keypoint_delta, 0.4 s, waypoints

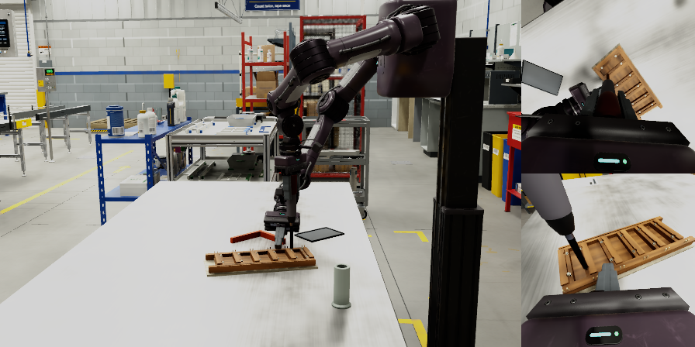R 49 535 1637, -16 51 -84, -98 -1 18, 0. L 89 373 1614, 3 100 -2, -57 0 -82, 34. Base. Camera 1336, 0 19 98, 100 1 0

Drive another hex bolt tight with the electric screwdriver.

R501503500505504501496504503 L500507500520501527481500471 B500500500
